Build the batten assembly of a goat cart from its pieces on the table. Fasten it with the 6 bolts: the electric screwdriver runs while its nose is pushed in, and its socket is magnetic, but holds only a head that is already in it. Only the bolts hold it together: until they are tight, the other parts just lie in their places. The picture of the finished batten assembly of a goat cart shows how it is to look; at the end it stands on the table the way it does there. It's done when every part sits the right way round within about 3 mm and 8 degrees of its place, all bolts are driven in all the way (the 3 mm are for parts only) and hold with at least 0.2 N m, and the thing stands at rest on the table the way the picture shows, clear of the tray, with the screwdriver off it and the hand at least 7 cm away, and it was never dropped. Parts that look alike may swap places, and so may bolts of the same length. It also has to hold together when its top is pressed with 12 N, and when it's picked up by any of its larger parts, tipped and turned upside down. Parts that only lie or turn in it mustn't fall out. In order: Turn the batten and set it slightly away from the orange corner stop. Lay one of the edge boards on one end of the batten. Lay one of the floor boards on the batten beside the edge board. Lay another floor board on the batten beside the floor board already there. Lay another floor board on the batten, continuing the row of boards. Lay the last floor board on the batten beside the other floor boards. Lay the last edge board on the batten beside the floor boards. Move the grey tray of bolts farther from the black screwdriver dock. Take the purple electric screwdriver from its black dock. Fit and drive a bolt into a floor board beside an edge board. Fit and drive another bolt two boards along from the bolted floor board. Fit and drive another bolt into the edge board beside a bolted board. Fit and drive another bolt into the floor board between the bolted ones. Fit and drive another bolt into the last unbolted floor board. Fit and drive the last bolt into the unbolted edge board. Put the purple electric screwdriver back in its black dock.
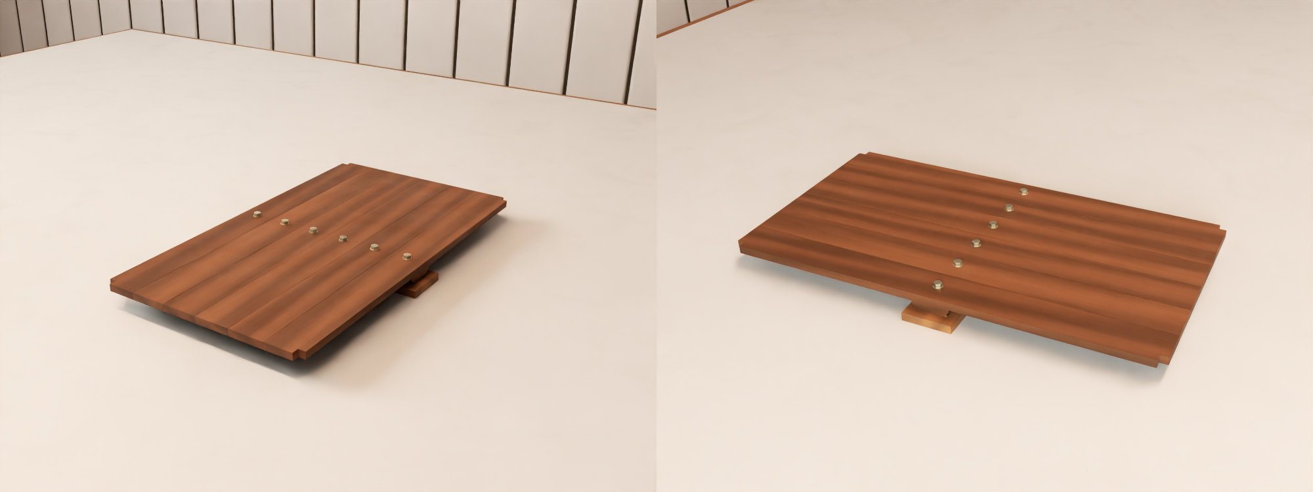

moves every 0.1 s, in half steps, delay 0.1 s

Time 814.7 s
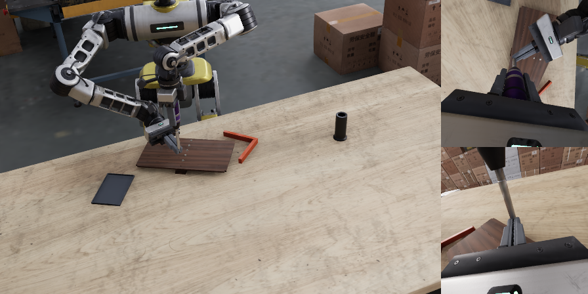C536 R447768608556523420418500443001e356717644 L447739608500600500526500596033e503678653

L500498500500514500500
hold
hold
hold
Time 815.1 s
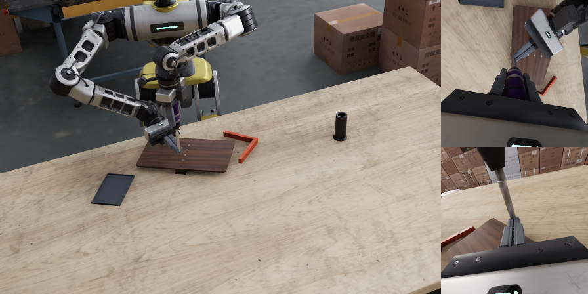C536 R447768608556523420418500443001e356717644 L447739608500600500535500594033e503678652

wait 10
R500500500500500500521
hold
hold
hold
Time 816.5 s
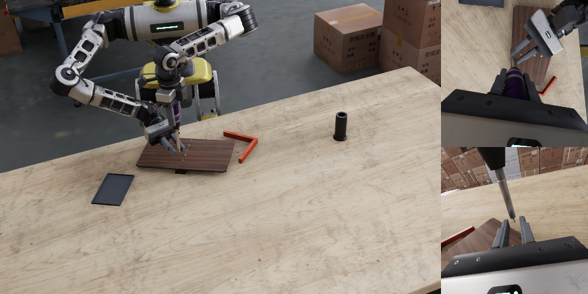C536 R447768608556523420418500443022e356717644 L447739608500600500535500594033e503678652

R500502500
R500512500507500504500 L501512502
R498526501516500512500 L498528501
R500540500524500519500 L498542501e497514495
R500548500530500521500 L498546499
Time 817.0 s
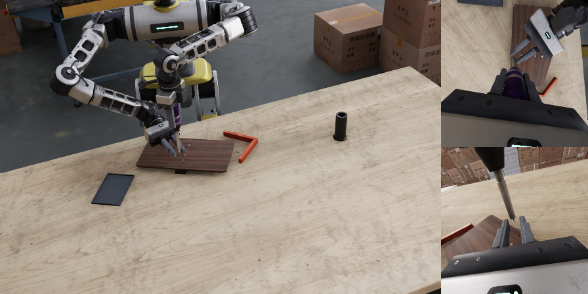C536 R447773608554533423418500443022e358714643 L446744608500600500534500594033e503681652

R500538500525500516500 L500536500
R498524501513500511500 L500522500
R499514502505500505500 L500510500
R501508502502500501500 L499508502
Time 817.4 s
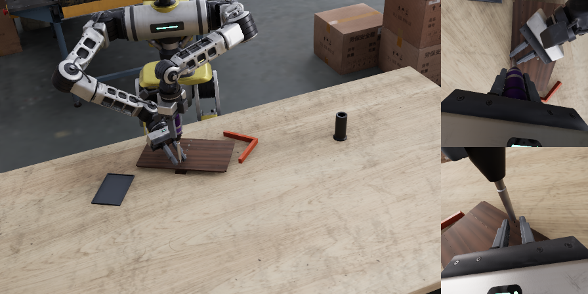C536 R447780608550549429418500443022e360712642 L446751608500600500535500594033e503684651

R500508500
R500508500 L500500500
hold
R498504501
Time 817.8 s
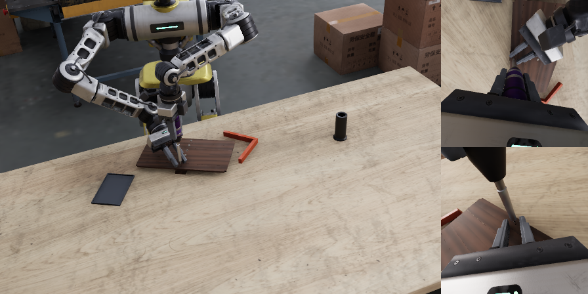C536 R447781608550550429418500443022e361713642 L446752608500600500534500594033e503684651

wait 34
L500500500
L500504500
L500506500
L500506500
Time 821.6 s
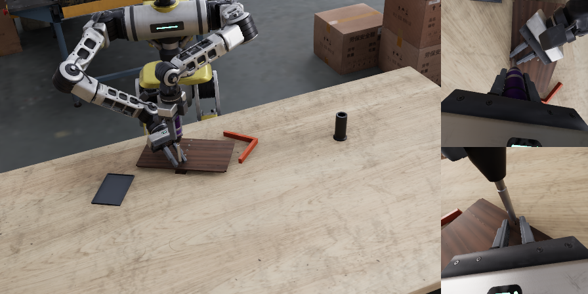C536 R447781608550549429418500443022e360713642 L446753608500600500534500594033e503684651

L500506500
L502506499
L501504498
hold
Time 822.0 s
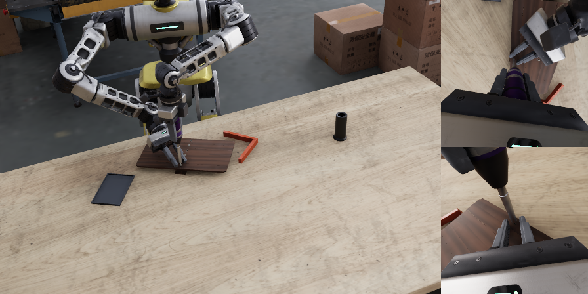C536 R447781608550549429418500443022e360713642 L446754608500600500535500594033e503685650

hold
L500502500
L502502501
L501502502
L499502502
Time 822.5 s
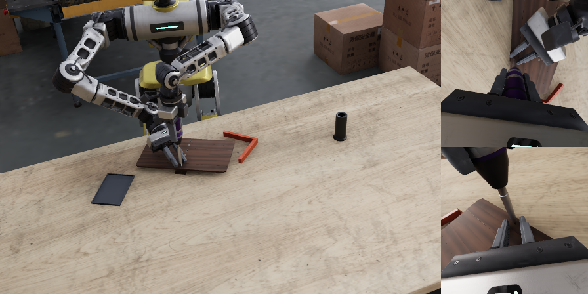C536 R447781608550549429418500443022e360713642 L447754608500600500535500594033e503685650

hold
L496502501
L498502499
hold
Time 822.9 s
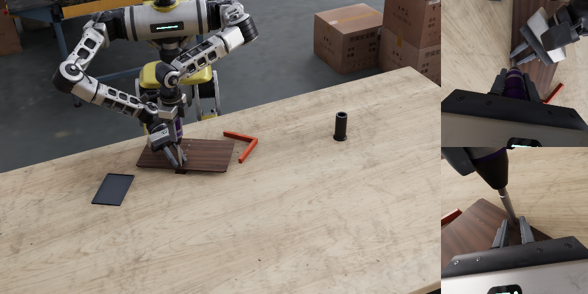C536 R447781608550549429418500443022e360713642 L446754608501600500535500594033e502685650

L501502498
hold
L502502499
L502502501
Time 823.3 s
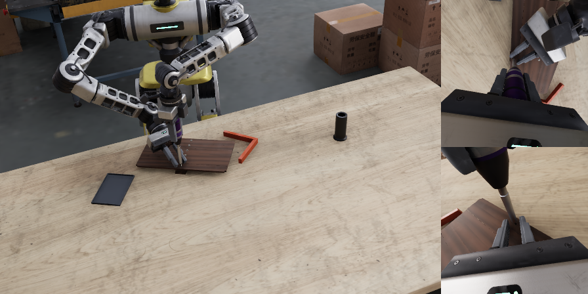C536 R447781608550549429418500443022e360713642 L446754608500600500535500594033e503685650

L501502504
hold
hold
L499502498
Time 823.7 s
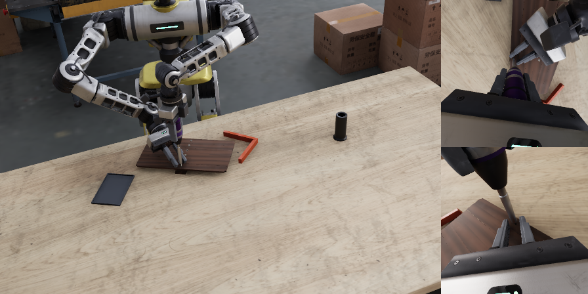C536 R447781608550549429418500443022e360713642 L447754608500600499535501594033e503685651

hold
L500504500
hold
hold
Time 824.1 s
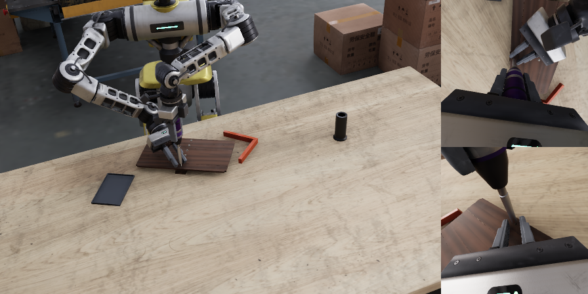C536 R447781608550549429418500443022e360713642 L446754608500600500535500594033e503685650

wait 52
L498500501
L498498501
hold
L500496500
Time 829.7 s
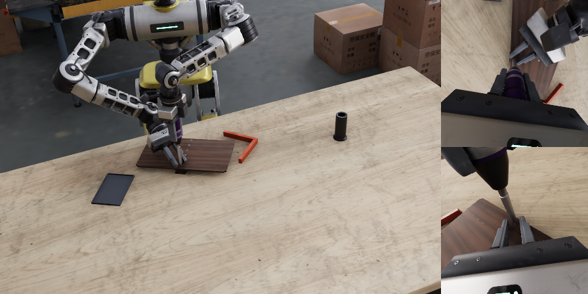C536 R447781608550549429418500443022e360713642 L446754608500600500535500594033e503685650

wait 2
L500498500
L500500500
hold
L499502498
L501500498
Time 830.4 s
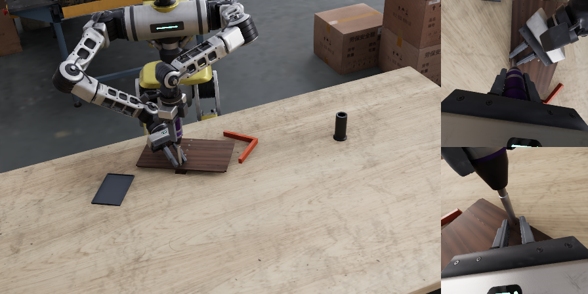C536 R447781608550550429418500443022e360713642 L446754608500600500534500594033e503685650

hold
hold
L501500502
L499500502
Le496494501
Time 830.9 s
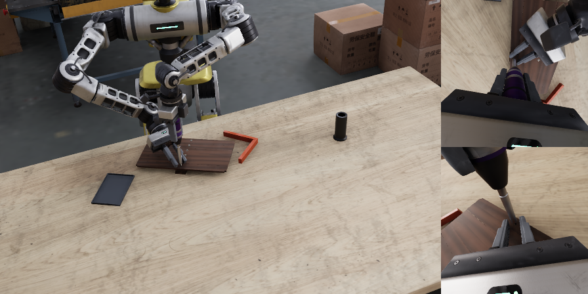C536 R447781608550549429418500443022e360713642 L446754608500600500535500594033e503685650

L498502499
hold
L499502498
L501502498
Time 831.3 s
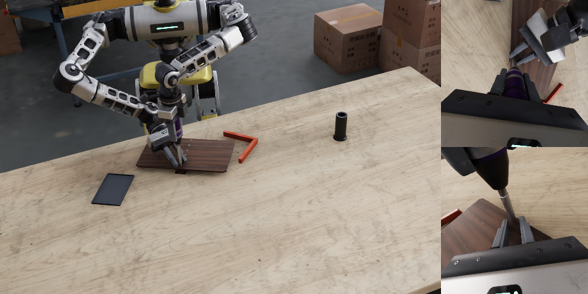C536 R447781608550549429418500443022e360713642 L446754608501600500535500594033e502685651

L503502497
L504502499
L502502501
L501502504
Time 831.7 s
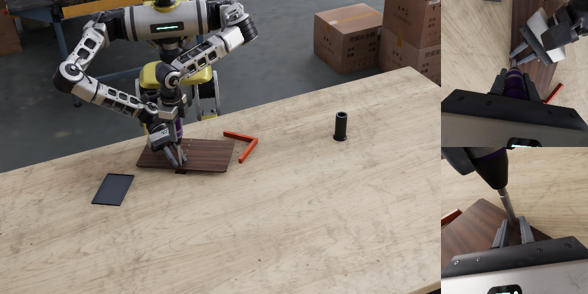C536 R447781608550549429418500443022e360713642 L446754608500600500535500594033e503685651

L499502502
L496502501
hold
L498504499
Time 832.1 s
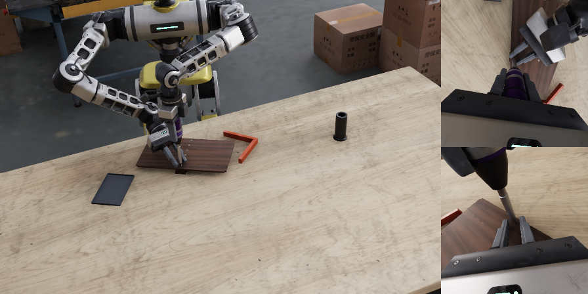C536 R447781608550549429418500443022e360713642 L446754608501600500534500594033e503685651

L499504496
L501504496
L503502497
L504502499
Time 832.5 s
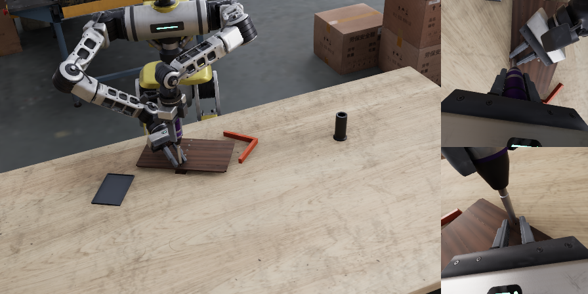C536 R447781608550549429418500443022e360713642 L446754608501600501535499594033e502685650

hold
L500504500
hold
hold
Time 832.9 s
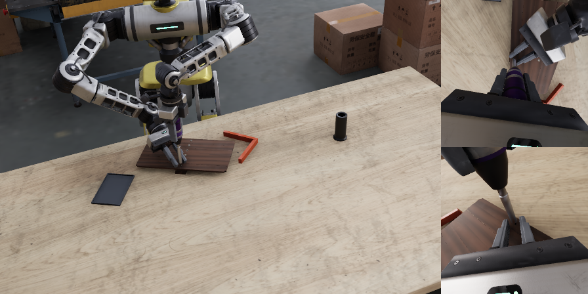C536 R447781608550549429418500443022e360713642 L446754608500600500534500594033e503685651

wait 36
L502502499
L502498499
hold
L499496498
hold
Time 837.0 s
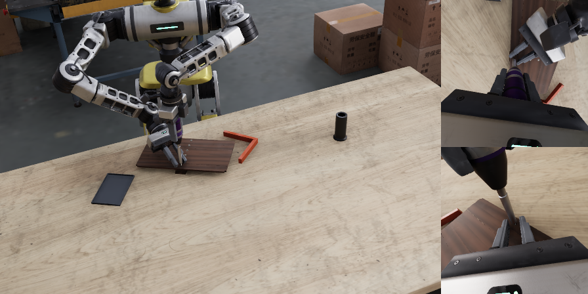C536 R447781608550549429418500443022e360713642 L447754608500600500534500594033e503685651

hold
hold
L499500498
hold
L500502500
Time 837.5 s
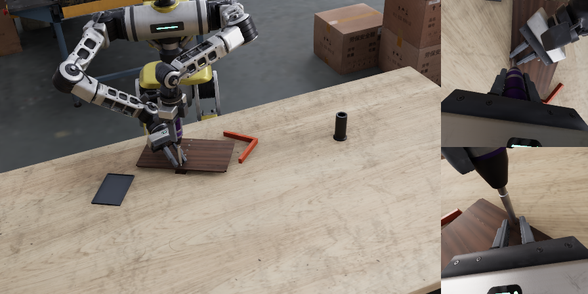C536 R447781608550549429418500443022e360713642 L446754608500600500535500594033e503685651

hold
L501500502
L501500502
hold
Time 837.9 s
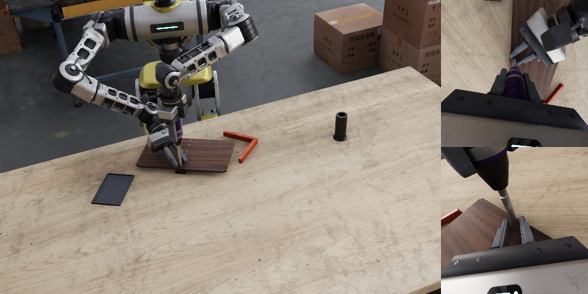C536 R447781608550549429418500443022e360713642 L446755608500600500535500594033e503685651

L498498501
L498498499
hold
L501500498
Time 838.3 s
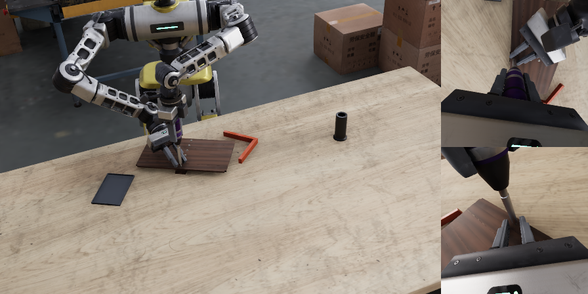C536 R447781608550549429418500443022e360713642 L446755608500600500534500594033e502685650

hold
L504498499
L502498501
L503498503
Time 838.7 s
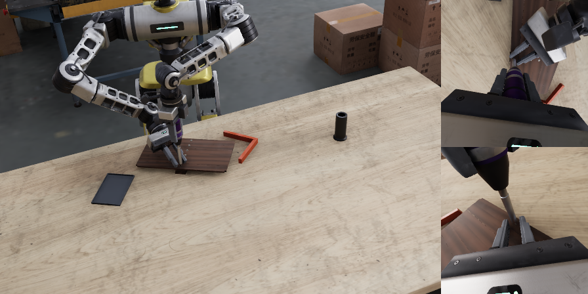C536 R447781608550549429418500443022e360713642 L447755608500600500535500594033e503686650

L501498504499500498500
L499500502
L496500501
L496500499
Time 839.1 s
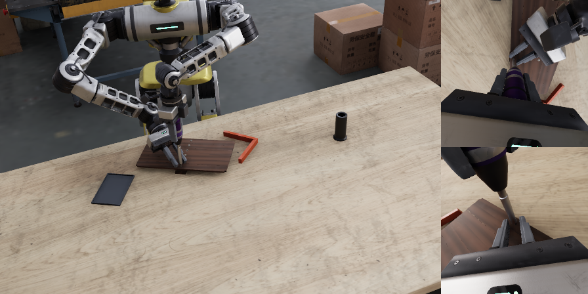C536 R447781608550549429418500443022e360713642 L446755608501600500535500594033e503685650

L499498496
L501498496
L503498497
L504498501
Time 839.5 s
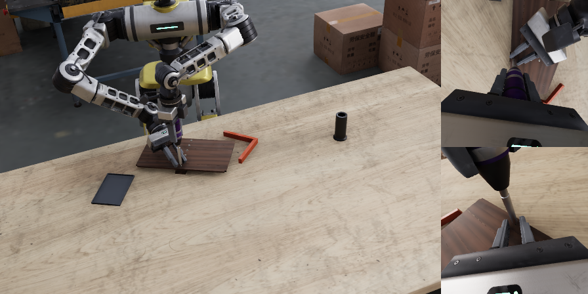C536 R447781608550549429418500443022e360713642 L446755608501600500534499594033e502686650

L505498503
L501498504
hold
L498500501
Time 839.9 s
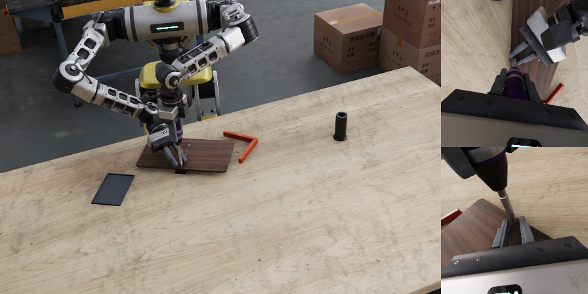C536 R447781608550549429418500443022e360713642 L447755608500600500535500594033e503685651

L498500499
hold
L500500500
hold
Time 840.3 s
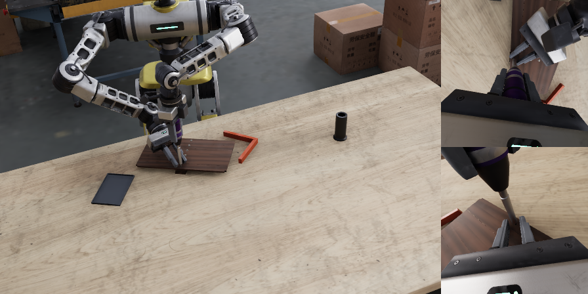C536 R447781608550549429418500443022e360713642 L446755608501600500535500594033e503686650

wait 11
L500500500
L500502500
L500504500
L500506500
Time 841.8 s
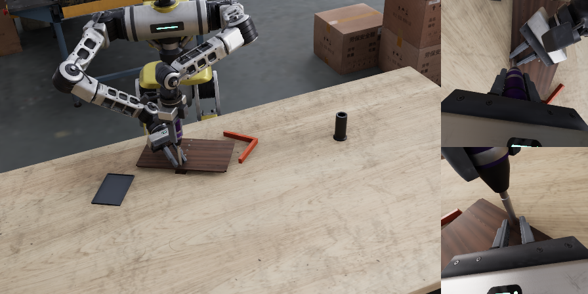C536 R447781608550549429418500443022e360713642 L446755608500600500535500594033e503686650

L500506500
L500506500e498496501
L501508502
L501510502
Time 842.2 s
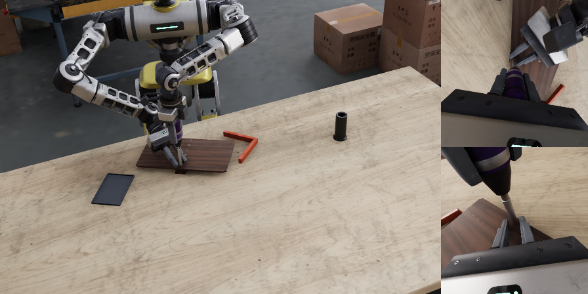C536 R447781608550550429418500443022e360713642 L446756608501600500534500594033e502686650

L502510499
L502510499
L502510499
hold
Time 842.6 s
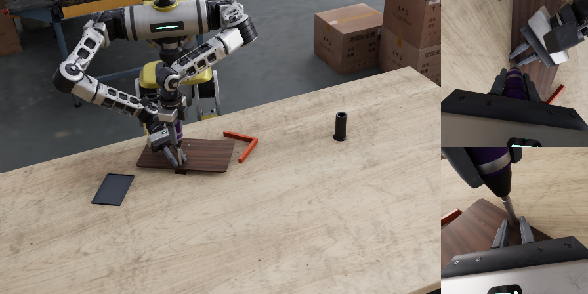C536 R447781608550549429418500443022e360713642 L446757608500600500534500594033e502686650

L501510502
hold
L500510500
hold
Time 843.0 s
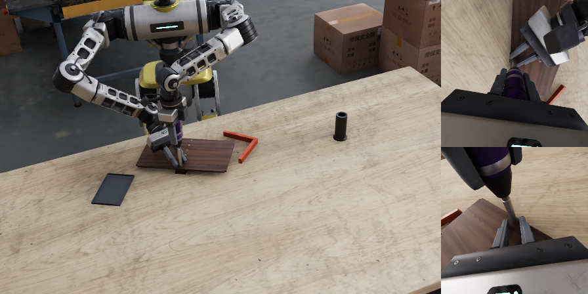C536 R447781608550549429418500443022e360713642 L446757608501600499534500594033e502686650

hold
L502510501
hold
hold
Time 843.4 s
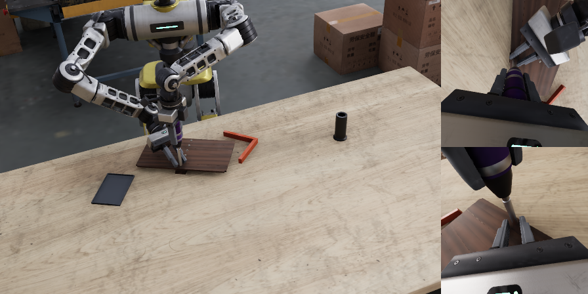C536 R447781608550549429418500443022e360713642 L446757608500600500534500594033e502686650

hold
hold
hold
L502510499
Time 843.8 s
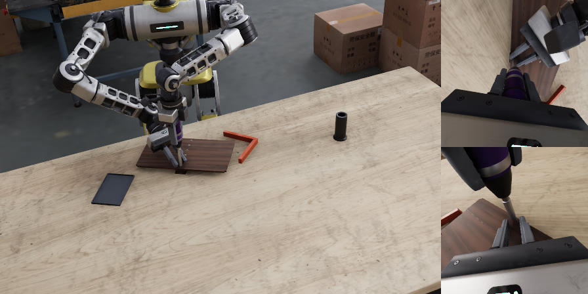C536 R447781608550549429418500443022e360713642 L446757608500600500534500594033e502686650

hold
hold
hold
hold
